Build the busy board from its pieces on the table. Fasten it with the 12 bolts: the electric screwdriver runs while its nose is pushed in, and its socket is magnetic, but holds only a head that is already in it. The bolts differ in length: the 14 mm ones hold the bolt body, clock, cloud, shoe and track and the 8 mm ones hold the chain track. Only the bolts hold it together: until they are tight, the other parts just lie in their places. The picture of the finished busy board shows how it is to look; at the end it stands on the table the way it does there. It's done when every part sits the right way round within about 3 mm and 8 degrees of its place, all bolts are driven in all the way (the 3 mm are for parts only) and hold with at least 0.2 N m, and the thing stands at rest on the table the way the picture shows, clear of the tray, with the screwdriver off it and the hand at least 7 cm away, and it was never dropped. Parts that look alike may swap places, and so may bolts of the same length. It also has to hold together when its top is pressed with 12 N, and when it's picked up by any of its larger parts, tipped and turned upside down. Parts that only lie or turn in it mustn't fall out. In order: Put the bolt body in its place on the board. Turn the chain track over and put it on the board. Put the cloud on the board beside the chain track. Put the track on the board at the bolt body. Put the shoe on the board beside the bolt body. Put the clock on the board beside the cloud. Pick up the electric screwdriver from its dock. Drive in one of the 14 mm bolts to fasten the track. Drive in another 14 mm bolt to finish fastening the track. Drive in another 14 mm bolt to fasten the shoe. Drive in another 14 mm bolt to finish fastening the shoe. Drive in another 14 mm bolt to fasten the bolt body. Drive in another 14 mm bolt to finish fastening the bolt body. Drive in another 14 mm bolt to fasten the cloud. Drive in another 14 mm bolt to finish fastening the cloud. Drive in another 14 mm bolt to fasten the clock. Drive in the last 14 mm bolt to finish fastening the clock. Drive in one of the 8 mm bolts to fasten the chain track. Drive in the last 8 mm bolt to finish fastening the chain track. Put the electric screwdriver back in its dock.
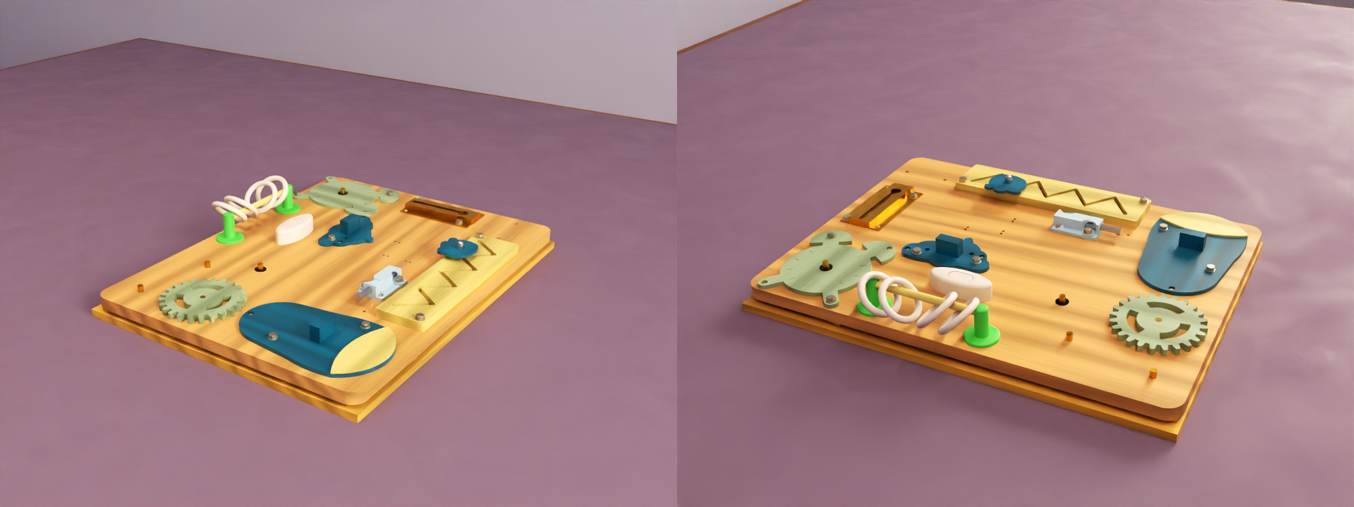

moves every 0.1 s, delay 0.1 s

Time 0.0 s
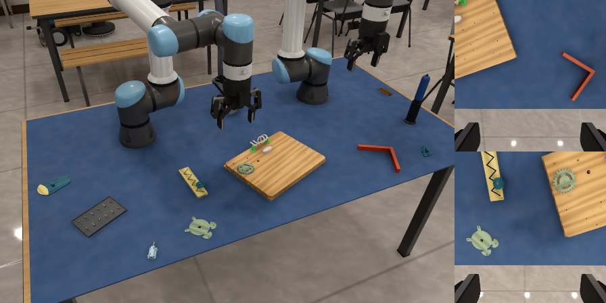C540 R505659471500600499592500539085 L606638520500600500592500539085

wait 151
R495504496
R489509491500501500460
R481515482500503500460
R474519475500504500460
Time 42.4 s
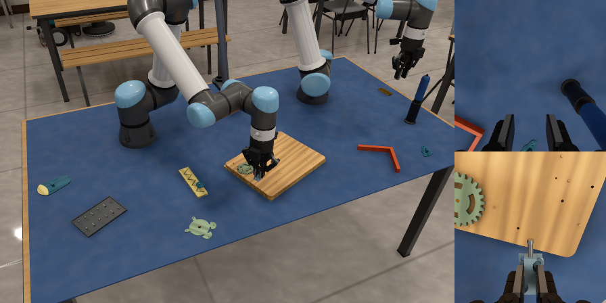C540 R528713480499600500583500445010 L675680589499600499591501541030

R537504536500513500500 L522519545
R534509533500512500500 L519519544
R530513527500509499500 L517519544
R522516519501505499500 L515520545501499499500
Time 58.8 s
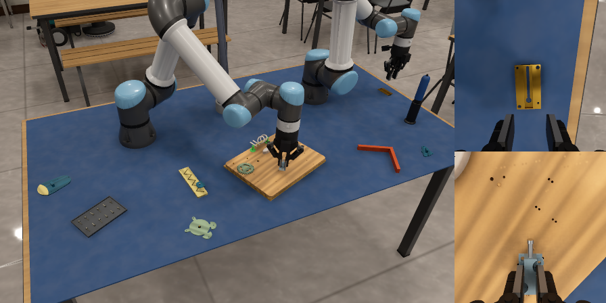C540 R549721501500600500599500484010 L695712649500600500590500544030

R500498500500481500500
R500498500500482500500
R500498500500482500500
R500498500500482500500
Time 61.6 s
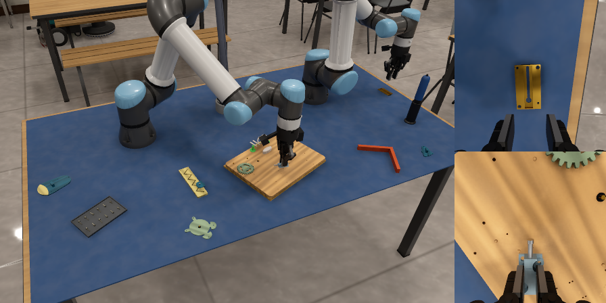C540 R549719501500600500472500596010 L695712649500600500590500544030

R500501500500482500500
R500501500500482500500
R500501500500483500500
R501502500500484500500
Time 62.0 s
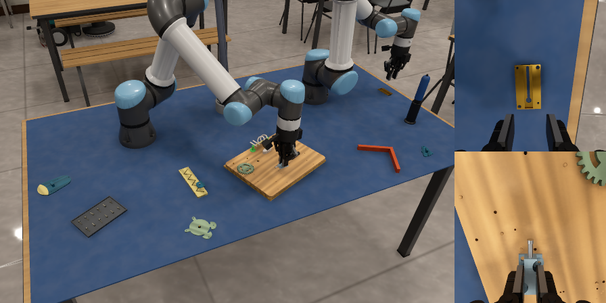C540 R549719501500600500447500585010 L695712649500600500590500544030

R501503500500487500500
R501505500500493500500
R500506500500497500500
R500507500
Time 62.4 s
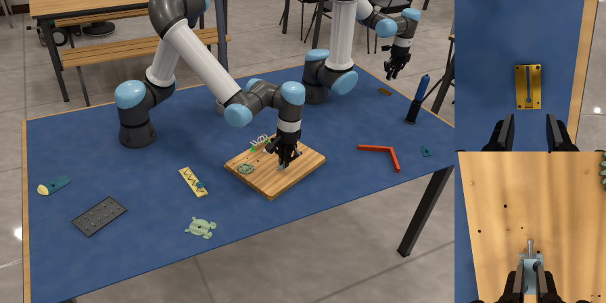C540 R550721501500600500434500575010 L695712649500600500590500544030

R500505499
hold
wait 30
R499501501
R499502501500499500500
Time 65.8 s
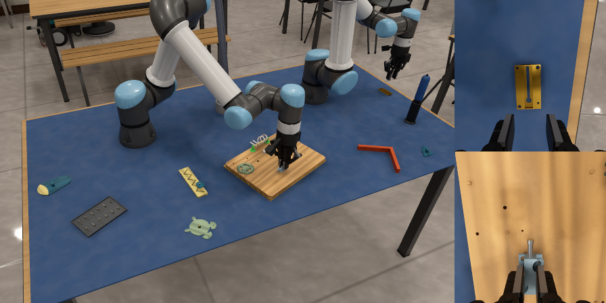C540 R550723501500600500434500575010 L695712649500600500590500544030

R499503500
R500504500
R500503500
R500502500
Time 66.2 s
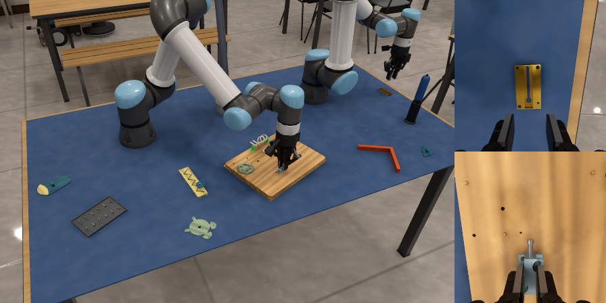C540 R549724501500600500433500575010 L695712649500600500590500544030

R500502500
R500503500
R500503500
hold
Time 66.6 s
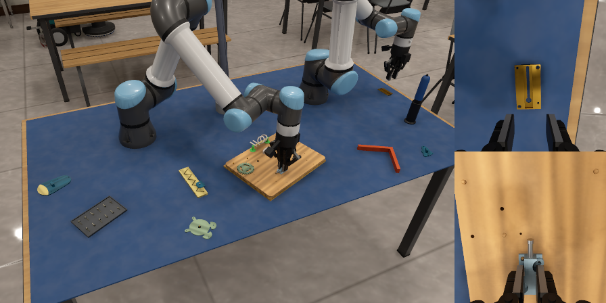C540 R549725501500600500433500575010 L695712649500600500590500544030

hold
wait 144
R500502500500500500514 L500500500500500500540
R500502500500500500509 L500501501500498500540
R499500500 L499503501500495500540
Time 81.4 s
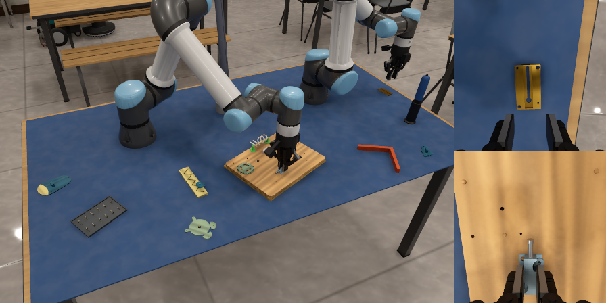C540 R549725501500600500433500575020 L695712649500600500590500544030

L499504501500490500525
L499505501500486500500
L499505501500483500500
L499505501500481500500
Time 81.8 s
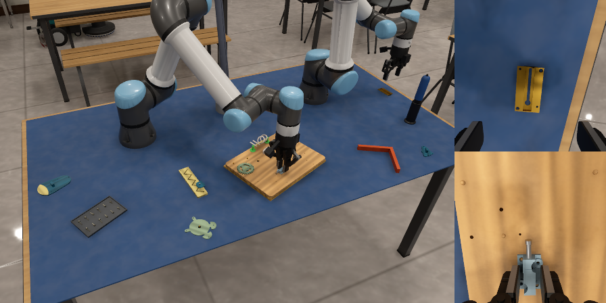C540 R549725501500600500433500575019 L694714649500600500583500556081

L499505501500481500500
L499506501500481500500
L499506501500481500500
L499506500500481500500
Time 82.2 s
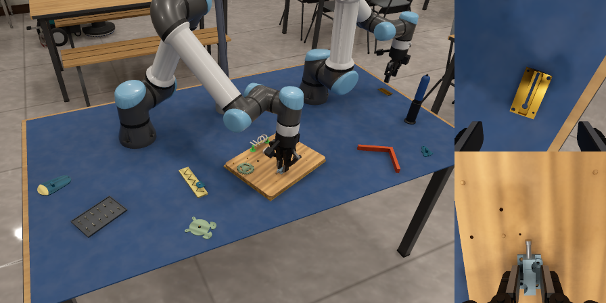C540 R549725501500600500433500575019 L694716650500600500563500577081

L500505500500481500500
L500505501500481500500
L500505501500481500500
L499506500500481500500
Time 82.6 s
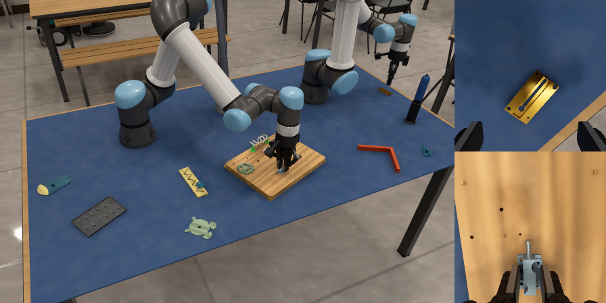C540 R549725501500600500433500575019 L694718650500600499538501592081

L499506500500482500500
L500506501500481500500
L500506501500481500500
L499506500500481500500
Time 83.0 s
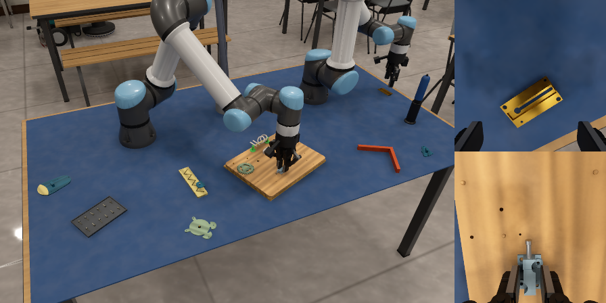C540 R549725501500600500433500575019 L694721650500600499506501600081

L499505499500481500500
L500505499500481500500
L500505500500482500500
L499506500500482500500
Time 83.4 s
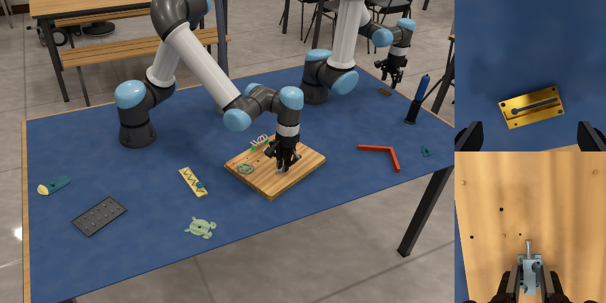C540 R549725501500600500433500575019 L693723650500600499480501598081

L500508500500483500500
L500510501500486500500
L500513501500491500500
L500515501
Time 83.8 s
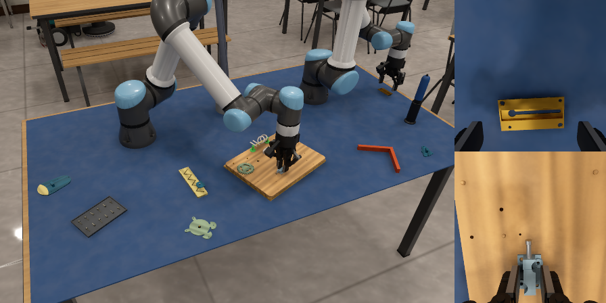C540 R549725501500600500433500575019 L693727650499600499457500590081

L500512500
L500507499
L500503499
hold
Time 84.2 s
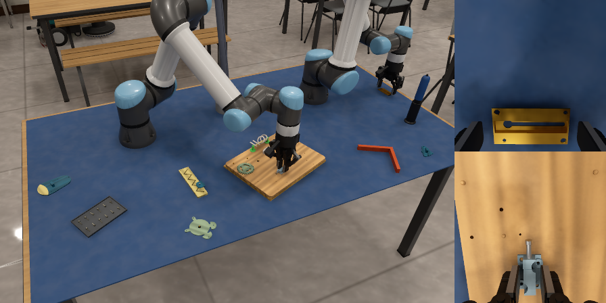C540 R549725501500600500433500575019 L693732650499600499454500589081

hold
L500500500500500500489
hold
hold
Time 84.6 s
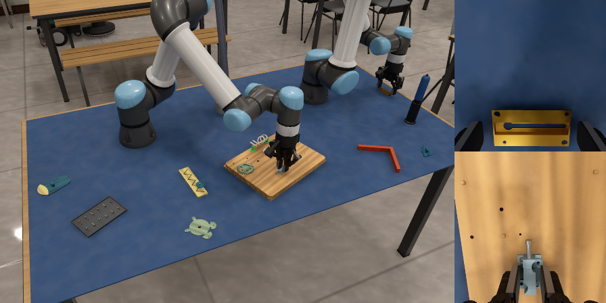C540 R549725501500600500433500575019 L693732650499600499454500589072

hold
hold
L500501500
L500502500
hold
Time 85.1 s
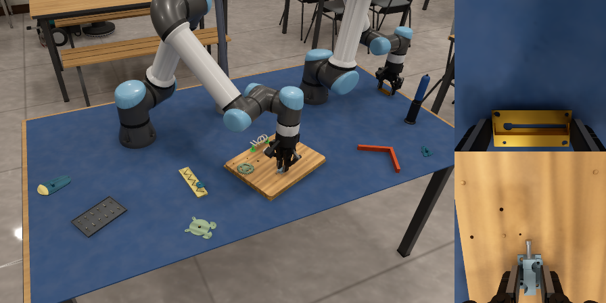C540 R549725501500600500433500575019 L693732650499600499454500589070

hold
L500500500500500500460
L500500500500500500460
L501500499500500500460
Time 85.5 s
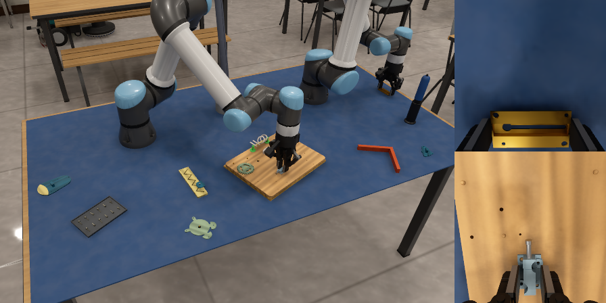C540 R549725501500600500433500575019 L693732650499600499454500589065

L500502500500500500490
L500500500500500499490
L500500500500500500490
hold
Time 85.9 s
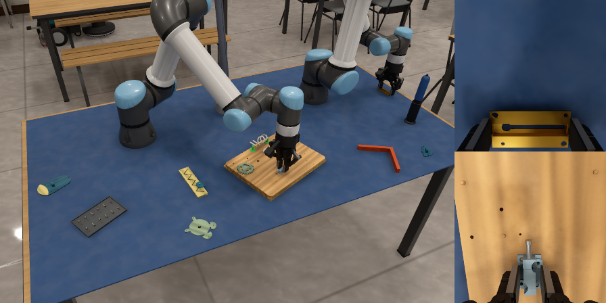C540 R549725501500600500433500575019 L693732650500600500454500589066

hold
hold
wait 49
R500498500 L500498500
R500492500 L499492500
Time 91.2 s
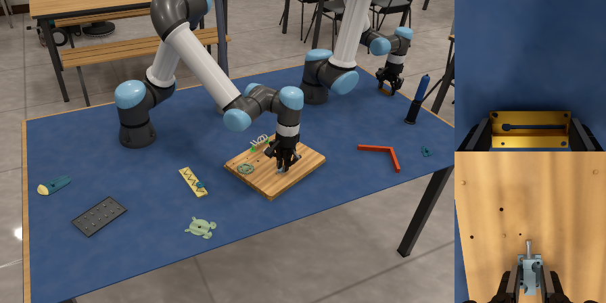C540 R549725501500600500433500575019 L693732650499600500454500589066

R501485500500499499517 L499482499
R502480501499496494500 L501467497499500502500
R503478503498493490500 L501456494498500505500
R504479504497491487500 L498451489496501508500
